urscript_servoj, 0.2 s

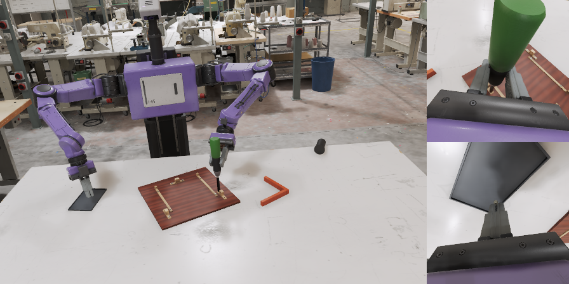R joints 108 69 54 101 -72 -60 21, 551 -350 806, 31 14 -94, -43 90 -1, 2. L joints 104 53 60 107 24 25 65, 638 143 901, 76 -43 -48, -50 -87 -1, 31. Torso joints 670. Base. Camera 1825 -63 1562, -89 15 -43, 20 98 -7
servoj([1.8910, 1.2049, 0.9496, 1.7556, -1.2651, -1.0470, 0.3664]) # right
rq_move(250) # right
servoj([1.8147, 0.9226, 1.0432, 1.8703, 0.4177, 0.4363, 1.1369]) # left
rq_move(172) # left
set_torso([0.670])
set_base([0.000, 0.000, 0.0000])

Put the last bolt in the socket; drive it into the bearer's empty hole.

servoj([1.8938, 1.2039, 0.9511, 1.7513, -1.2556, -1.0534, 0.3626]) # right
rq_move(254) # right
servoj([1.8030, 0.9180, 1.0429, 1.8597, 0.4165, 0.4291, 1.1411]) # left
rq_move(255) # left
